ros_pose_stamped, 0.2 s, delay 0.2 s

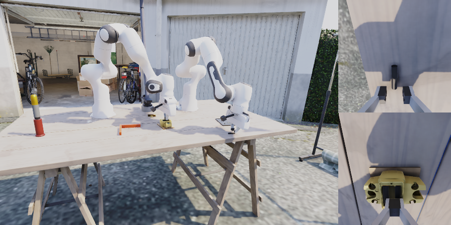R 410 28 60, 1 0 -100, -100 -9 -1, 0. L 657 384 26, -1 -14 -99, -99 11 0, 26. Camera 1570 -379 448, -90 33 -28, 34 94 2
right_pose: {position: {x: 0.4098, y: 0.0280, z: 0.0598}, orientation: {x: -0.739, y: 0.674, z: -0.004, w: 0.001}}
right_gripper: {position: 0.0000}
left_pose: {position: {x: 0.6570, y: 0.3837, z: 0.0265}, orientation: {x: 0.666, y: -0.742, z: 0.048, w: 0.051}}
left_gripper: {position: 0.0260}

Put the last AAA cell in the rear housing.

right_pose: {position: {x: 0.4202, y: -0.0263, z: 0.1050}, orientation: {x: -0.739, y: 0.674, z: -0.003, w: 0.000}}
left_pose: {position: {x: 0.6577, y: 0.3851, z: 0.0158}, orientation: {x: 0.666, y: -0.742, z: 0.048, w: 0.051}}
